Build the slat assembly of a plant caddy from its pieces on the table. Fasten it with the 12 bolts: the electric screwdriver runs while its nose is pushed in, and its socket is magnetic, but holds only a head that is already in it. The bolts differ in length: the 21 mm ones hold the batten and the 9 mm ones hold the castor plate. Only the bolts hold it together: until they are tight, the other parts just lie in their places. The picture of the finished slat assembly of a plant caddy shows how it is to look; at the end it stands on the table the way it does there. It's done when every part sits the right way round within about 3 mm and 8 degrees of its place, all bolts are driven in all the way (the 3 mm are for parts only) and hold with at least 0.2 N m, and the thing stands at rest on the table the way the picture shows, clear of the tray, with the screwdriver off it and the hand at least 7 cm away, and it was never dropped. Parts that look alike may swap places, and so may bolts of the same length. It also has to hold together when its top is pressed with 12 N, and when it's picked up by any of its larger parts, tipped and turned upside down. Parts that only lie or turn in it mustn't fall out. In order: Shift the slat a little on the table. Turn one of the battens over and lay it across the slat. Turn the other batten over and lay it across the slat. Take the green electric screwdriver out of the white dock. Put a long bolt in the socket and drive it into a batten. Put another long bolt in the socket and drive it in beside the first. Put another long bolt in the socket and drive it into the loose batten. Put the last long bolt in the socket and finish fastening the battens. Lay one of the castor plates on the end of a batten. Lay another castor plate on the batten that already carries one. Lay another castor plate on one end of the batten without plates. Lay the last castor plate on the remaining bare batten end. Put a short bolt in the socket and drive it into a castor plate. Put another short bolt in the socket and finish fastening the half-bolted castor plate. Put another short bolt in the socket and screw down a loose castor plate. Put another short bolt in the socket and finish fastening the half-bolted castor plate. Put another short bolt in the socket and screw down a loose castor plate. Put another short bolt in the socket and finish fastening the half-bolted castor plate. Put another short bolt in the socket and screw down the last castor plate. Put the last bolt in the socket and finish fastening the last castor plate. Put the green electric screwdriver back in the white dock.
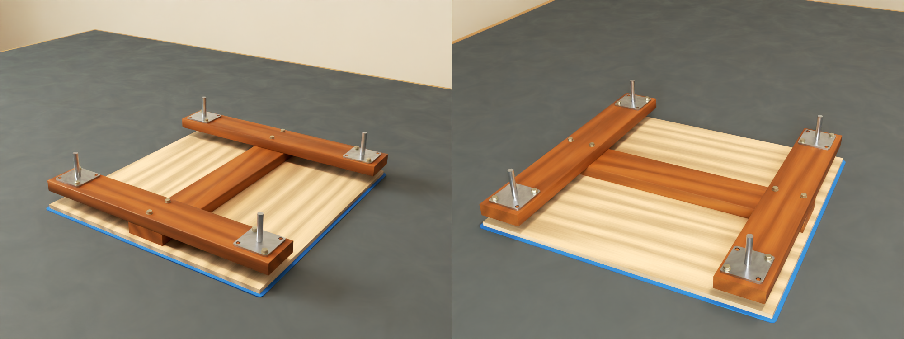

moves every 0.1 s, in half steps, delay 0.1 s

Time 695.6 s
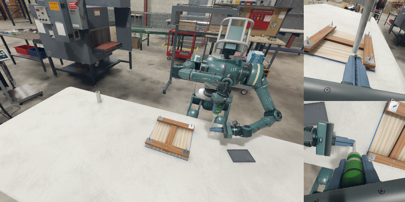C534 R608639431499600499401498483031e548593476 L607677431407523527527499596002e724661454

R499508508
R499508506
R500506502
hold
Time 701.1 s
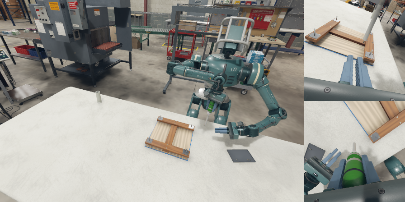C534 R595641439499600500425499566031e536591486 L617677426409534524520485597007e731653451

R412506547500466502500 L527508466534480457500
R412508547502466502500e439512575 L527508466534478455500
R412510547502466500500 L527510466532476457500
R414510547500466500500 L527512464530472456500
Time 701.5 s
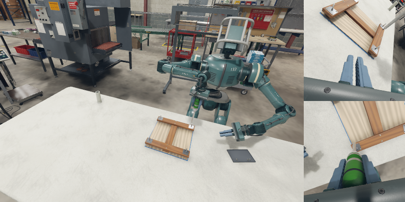C534 R573643451499600499409499541031e522595503 L623679418422560521491456589007e732643443

R414508549500466500500 L529514464528468458500
R412508549502466500500 L529514466526466458500
R414508549502466502500e470512590 L529514466524466458500e482464472
R414508549500466502500 L527514464522462460500
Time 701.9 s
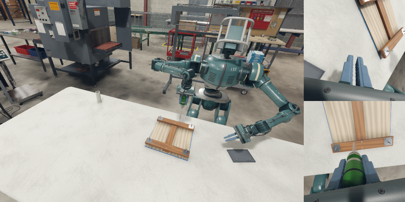C534 R556645461499600499402499520031e513599523 L629682411438577517458450576007e729635438

R414508549500466500500 L529516464518460459500
R412508547500466500500 L531516465515458461500
R416512545500466500500 L531518465513456461500
R426518540500470502500 L531520465511456461500
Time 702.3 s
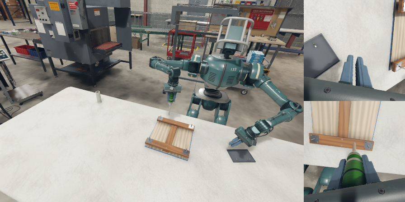C534 R534648473499600498400499491031e511603542 L637686402463592510420462546007e724630433

R445530529502478502500 L531520465507456462500
R473544516502488500500 L531520465503454466500
R492548505 L529520464499452466500
R500536500 L529520466499454466500
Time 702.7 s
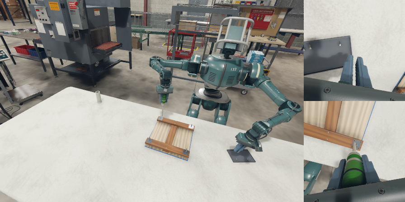C534 R529658476499600499401499483031e511605549 L644691394487599502402486513007e717628430

R500524500 L524520472498460472500
R500520500 L518520481498472480500
R502514500 L511520491499486490500e482498496
L504522496500496496500
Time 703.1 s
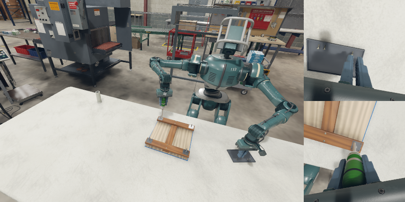C534 R529662476499600499401499483031e511606549 L647695391499600501400499496007e711628429

L502520498
hold
hold
R500498500
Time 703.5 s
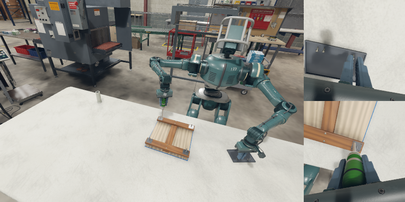C534 R529662476499600499401499483031e511606549 L647697390500600501400500496007e710629429

hold
hold
L500500500
hold
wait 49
